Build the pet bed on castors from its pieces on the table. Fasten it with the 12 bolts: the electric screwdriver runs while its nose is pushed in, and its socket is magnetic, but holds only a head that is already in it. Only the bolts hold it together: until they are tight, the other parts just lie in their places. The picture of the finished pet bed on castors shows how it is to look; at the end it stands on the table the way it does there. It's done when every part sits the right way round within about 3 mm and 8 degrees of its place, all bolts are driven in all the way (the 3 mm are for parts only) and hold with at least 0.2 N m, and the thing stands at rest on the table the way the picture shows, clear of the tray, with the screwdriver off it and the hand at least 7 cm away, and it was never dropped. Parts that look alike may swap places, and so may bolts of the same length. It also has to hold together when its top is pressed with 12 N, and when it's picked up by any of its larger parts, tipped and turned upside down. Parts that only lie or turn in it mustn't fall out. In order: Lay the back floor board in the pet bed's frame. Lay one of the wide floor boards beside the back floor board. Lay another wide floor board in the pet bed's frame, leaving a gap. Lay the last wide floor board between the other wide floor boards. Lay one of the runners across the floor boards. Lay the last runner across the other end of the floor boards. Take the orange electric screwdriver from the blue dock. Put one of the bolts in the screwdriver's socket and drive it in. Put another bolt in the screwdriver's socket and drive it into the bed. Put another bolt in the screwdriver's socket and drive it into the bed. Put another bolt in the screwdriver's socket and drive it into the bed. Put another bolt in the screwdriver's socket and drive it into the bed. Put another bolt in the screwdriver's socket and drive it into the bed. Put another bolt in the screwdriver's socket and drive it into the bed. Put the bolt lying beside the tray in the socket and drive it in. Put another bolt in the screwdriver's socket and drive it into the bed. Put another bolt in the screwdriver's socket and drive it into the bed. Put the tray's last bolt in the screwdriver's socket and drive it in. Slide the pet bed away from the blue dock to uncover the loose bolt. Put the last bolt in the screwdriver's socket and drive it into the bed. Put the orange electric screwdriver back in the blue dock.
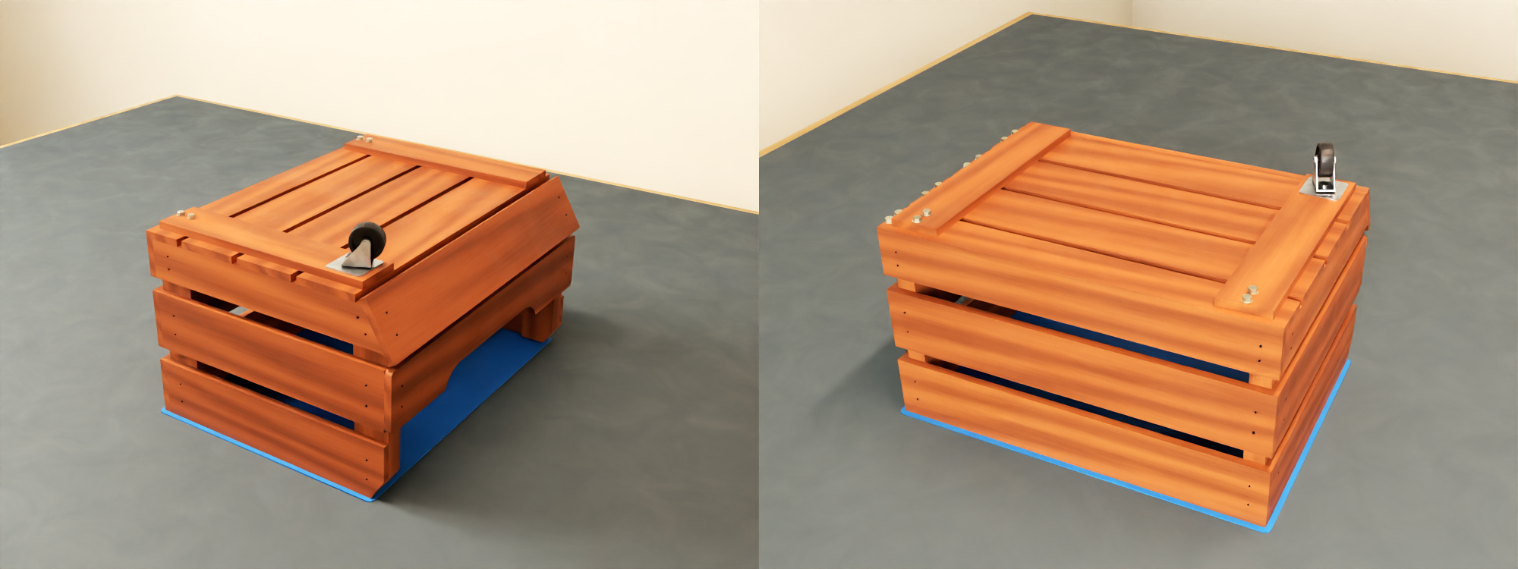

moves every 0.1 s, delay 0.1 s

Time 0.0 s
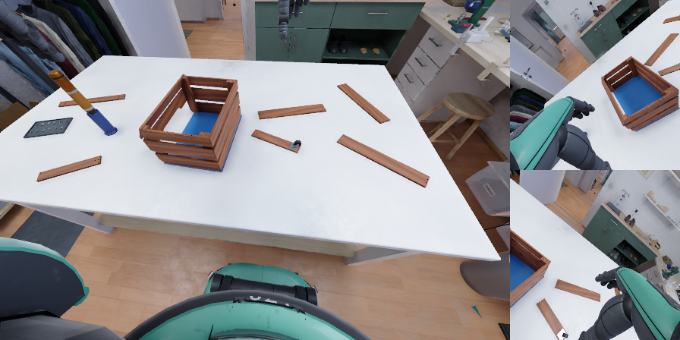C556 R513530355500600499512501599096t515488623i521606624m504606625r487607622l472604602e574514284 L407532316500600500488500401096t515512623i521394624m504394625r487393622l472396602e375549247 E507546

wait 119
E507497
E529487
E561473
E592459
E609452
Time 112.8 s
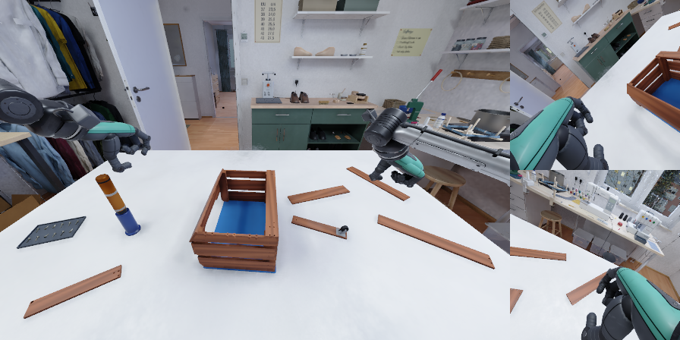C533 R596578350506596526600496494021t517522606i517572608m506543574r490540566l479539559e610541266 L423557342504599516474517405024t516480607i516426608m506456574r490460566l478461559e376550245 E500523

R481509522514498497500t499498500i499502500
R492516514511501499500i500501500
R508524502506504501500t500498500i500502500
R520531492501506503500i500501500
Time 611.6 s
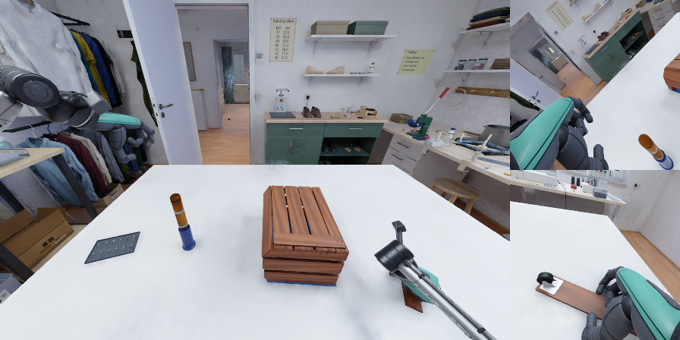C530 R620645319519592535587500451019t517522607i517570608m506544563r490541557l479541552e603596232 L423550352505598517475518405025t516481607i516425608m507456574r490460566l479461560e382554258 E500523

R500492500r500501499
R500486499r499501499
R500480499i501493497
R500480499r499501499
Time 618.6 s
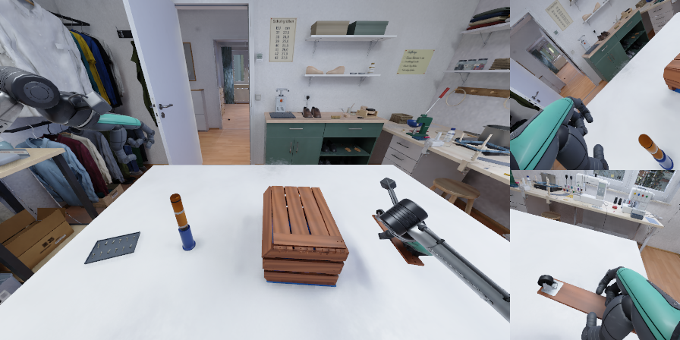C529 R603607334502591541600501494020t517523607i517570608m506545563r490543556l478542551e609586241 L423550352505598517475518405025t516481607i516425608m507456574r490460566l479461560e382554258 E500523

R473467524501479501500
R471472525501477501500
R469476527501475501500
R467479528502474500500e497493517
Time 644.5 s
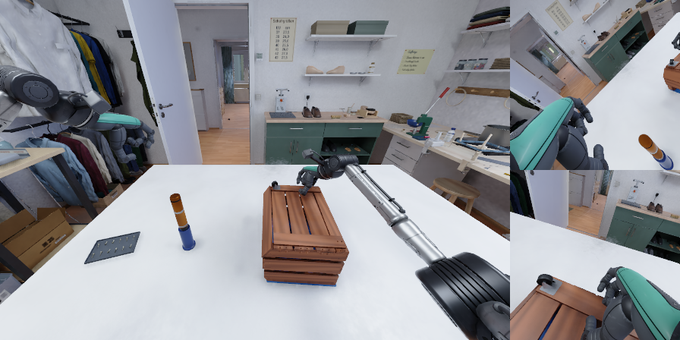C530 R543604385459591501505501600027t517518607i516576608m506544574r490541566l478539559e582577279 L423550352505598517475518405025t516481607i516425608m507456574r490460566l479461560e382554258 E500523

R500503500
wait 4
Rt499500500
hold
hold
hold
Rt500505500i500495500
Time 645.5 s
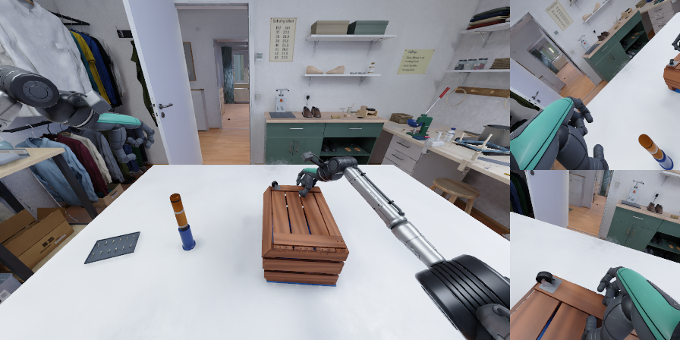C530 R543605385459591502505500600027t516518607i516576608m506544574r490541566l478539559e582577279 L423550352505598517475518405025t516481607i516425608m507456574r490460566l479461560e382554258 E500523

Rt501505500
Ri501495500
Ri501496500
Rt499498500i500499500
Rt499501499i500497498m500500498r500500499l500500499
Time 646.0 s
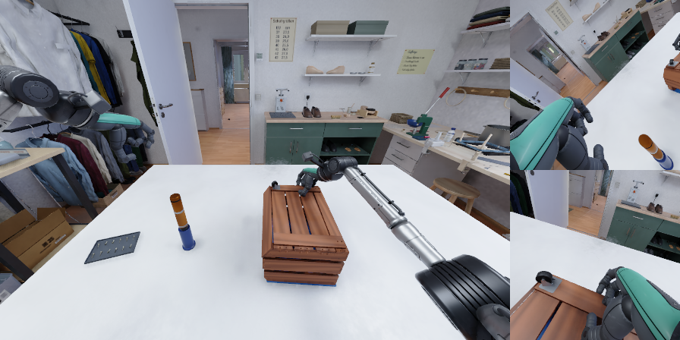C530 R543605385459591502505500600021t517521607i517571608m506544574r490541566l478539559e582577279 L423550352505598517475518405025t516481607i516425608m507456574r490460566l479461560e382554258 E500523

Rt500503499i501495498m500500497r500500497l501500497
Rm500500497
Rt501506499i501495499m500500497r500500497
Rm500500497r500500497l500500498
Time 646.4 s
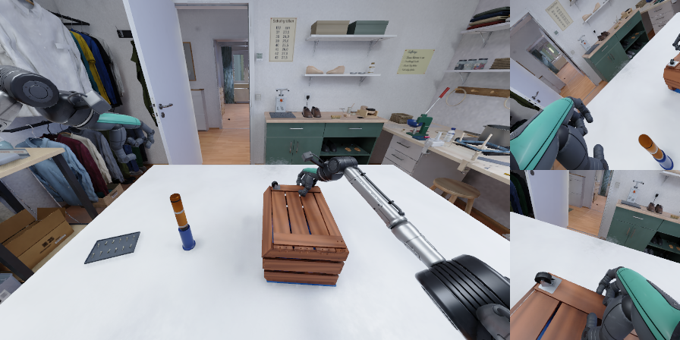C530 R543605385459591502505500600020t517522606i518569607m506544571r490540563l479539556e582577279 L423550352505598517475518405025t516481607i516425608m507456574r490460566l479461560e382554258 E500523

Ri500494499m500500497l500500498
Rm500500497r500500497l500501498
Rm500500497r500501497l501501498
Rm500500497l500501498
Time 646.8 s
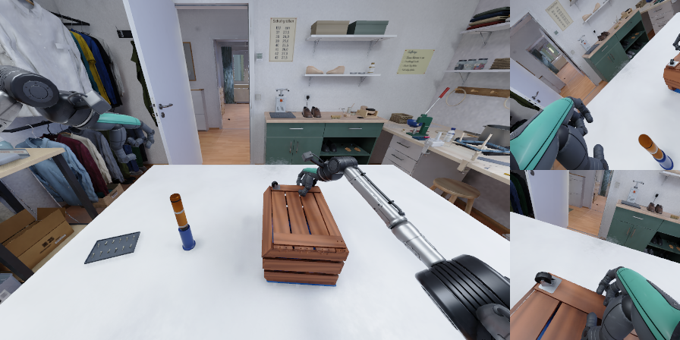C530 R543604385459591502505500600019t517522607i517569608m506544567r490541559l479540554e582577279 L423550352505598517475518405025t516481607i516425608m507456574r490460566l479461560e382554258 E500523

Rm500500497r500501497l500501498
hold
R500499500m500501498r500501498l500501498
R500497500
R501495500r500501499
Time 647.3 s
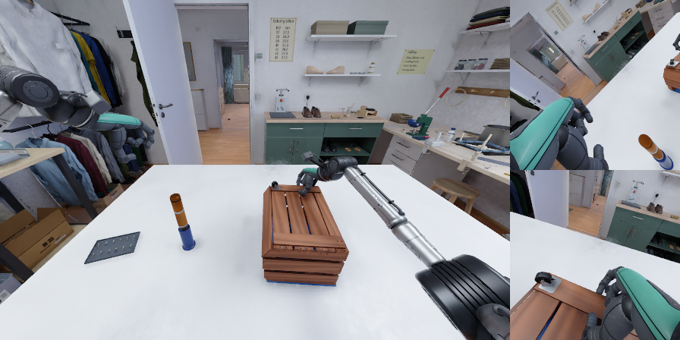C530 R543604385459591502505500600019t517522607i517569608m506544563r490542557l478542551e582577279 L423550352505598517475518405025t516481607i516425608m507456574r490460566l479461560e382554258 E500523

R504495500r500501499
R506497497
R506498494
R503499490
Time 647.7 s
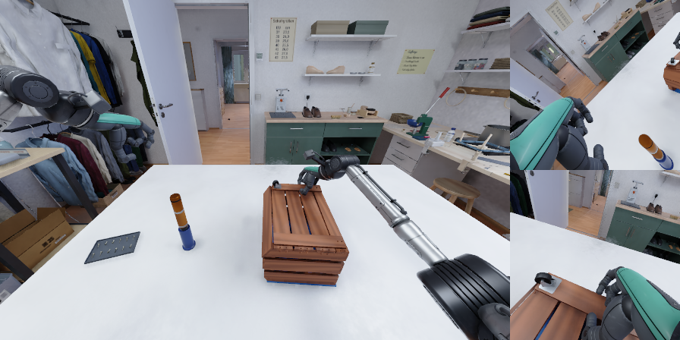C530 R545603384459591502505500600020t517522607i517569608m506545563r490543556l478542551e584577278 L423550352505598517475518405025t516481607i516425608m507456574r490460566l479461560e382554258 E500523

R501499487
R500500485
R500500484
R499500484
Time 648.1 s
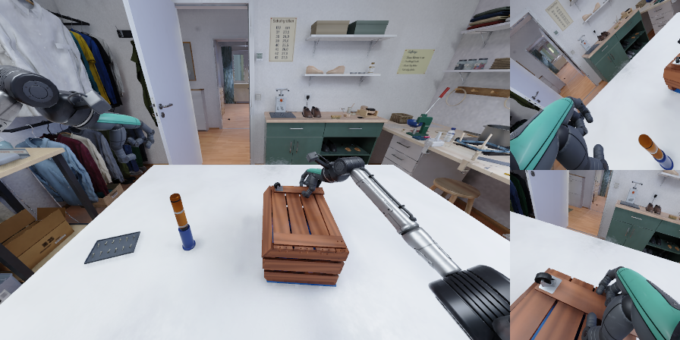C530 R545603379459591502506500600020t517522607i517569608m506545563r490543556l478542551e588580273 L423550352505598517475518405025t516481607i516425608m507456574r490460566l479461560e382554258 E500523

R499500485
R499501489
R500504494
R500504498t500503499i500497499
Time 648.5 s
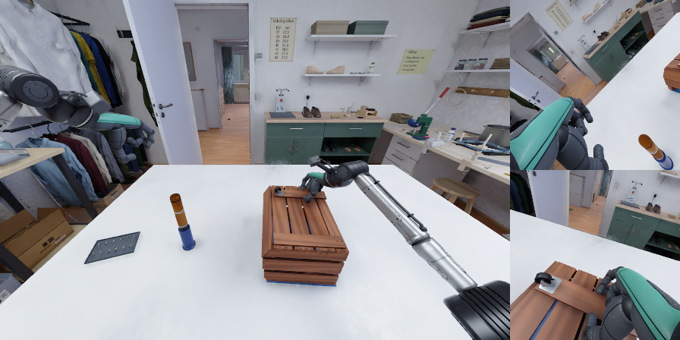C530 R545603374459591502506500600020t517522607i517569608m506545563r490543556l478542551e590582270 L423550352505598517475518405025t516481607i516425608m507456574r490460566l479461560e382554258 E500523

R499502500t501500500i500499500
Rt500499500i500501500
Rt500498500i500502500
Rt499497500i500503500
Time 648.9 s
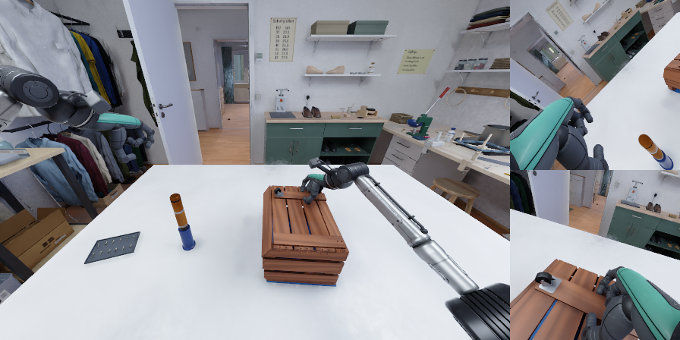C530 R545604374459591502505500600021t517522607i517570608m506545563r490543556l478542551e590583270 L423550352505598517475518405025t516481607i516425608m507456574r490460566l479461560e382554258 E500523

Rt499496500i499504500m500500501r500499501l500500501
Ri499505500m500499505r500499505l500498504
Rm500498507r500499506l500499505
Rt500500499m500499508r500500506l500499504
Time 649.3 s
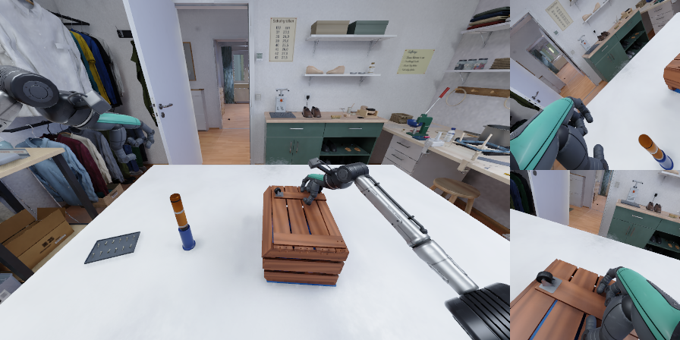C530 R545604374459591502505500600027t516518607i516575608m506544566r490542558l478541553e590583270 L423550352505598517475518405025t516481607i516425608m507456574r490460566l479461560e382554258 E500523

Rm500500506r500499505l500499505
Rr500499504
Rm500500502r500499503
hold
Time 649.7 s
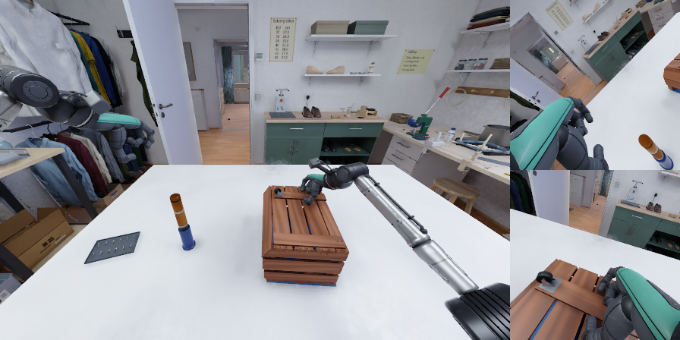C530 R545604374459591502505500600027t516518606i516576608m506543573r490541565l479539559e590583270 L423550352505598517475518405025t516481607i516425608m507456574r490460566l479461560e382554258 E500523

Rm500500501l500500501
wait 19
R500500499500501500500
R499501499500502500500
R499501499500502500500
hold
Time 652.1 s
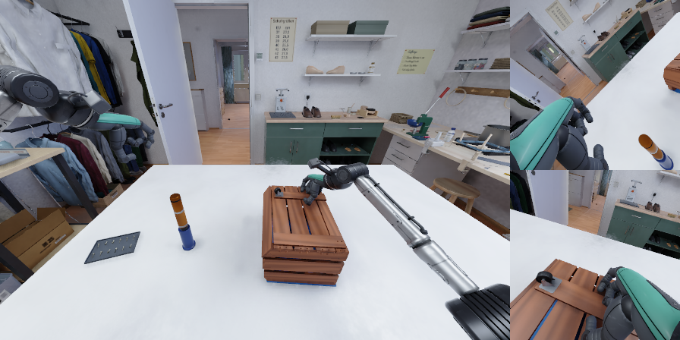C530 R544605373459591503507500600027t516518606i516576608m506543574r490540566l478539560e590583270 L423550352505598517475518405025t516481607i516425608m507456574r490460566l479461560e382554258 E500523

hold
Ri500500499
hold
R499500500
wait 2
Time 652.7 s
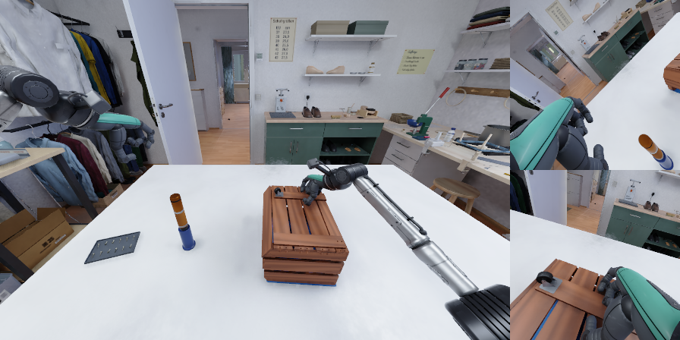C529 R544605374459591503508500600027t516518606i516576607m506543574r490540566l478539560e590583270 L423550352505598517475518405025t516481607i516425608m507456574r490460566l479461560e382554258 E500523

hold
Ri500500501
R500500500
R500501500
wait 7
Rt500501500i500498500
Rt500504500i500495500
hold
Rt500504500i500495500
Ri500496500
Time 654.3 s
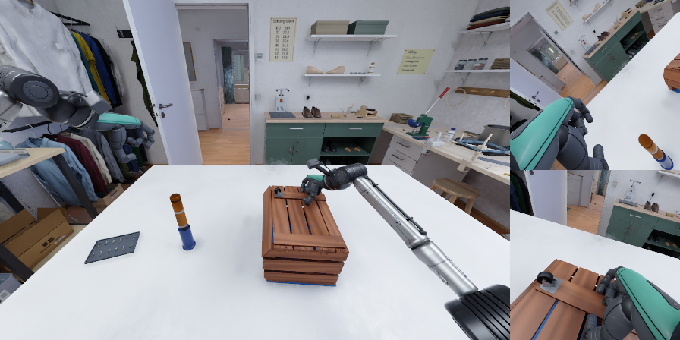C529 R544605373459591503508500600021t517521606i517571607m506543574r490540566l478539560e590583270 L423550352505598517475518405025t516481607i516425608m507456574r490460566l479461560e382554258 E500523

Rt500502500
Rt499498500i500499500
Rt500501500i501497499m500500499r500500499l501500499
Rt500504499i501494498m500500497r500500497l501500497
Rt500505499
Rt500505499i501494498m500500497r500500497
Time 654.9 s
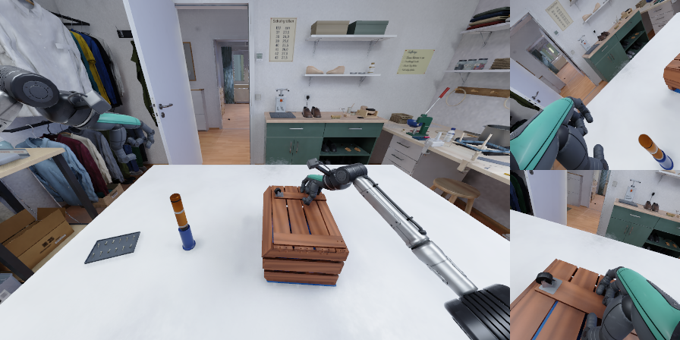C529 R544605374459591503508500600019t517522606i517570608m506543572r490540563l479539557e590583270 L423550352505598517475518405025t516481607i516425608m507456574r490460566l479461560e382554258 E500523

R500501500m500500497r500500497l500500498
Rm500500497l500500498
Rm500500497r500500497l500500498
R500501500m500500497r500500497l500501498
Rm500500497l500501498
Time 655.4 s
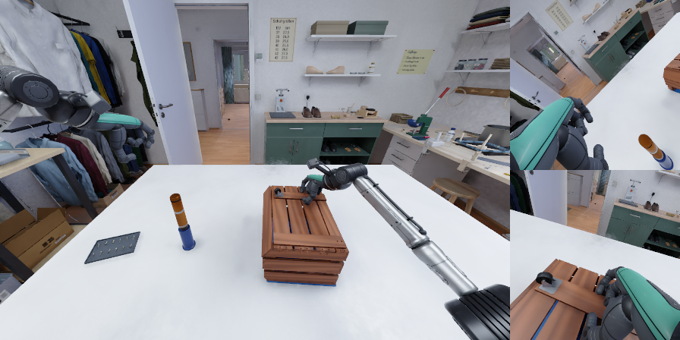C529 R544605373459591503508500600019t517522607i518570608m506544567r490540559l479540554e590583270 L423550352505598517475518405025t516481607i516425608m507456574r490460566l479461560e382554258 E500523

Rm500500497r500501497l500501498
Rm500500497l500501498
R500500500m500501498l500501498
R500497500m500501498r499501499
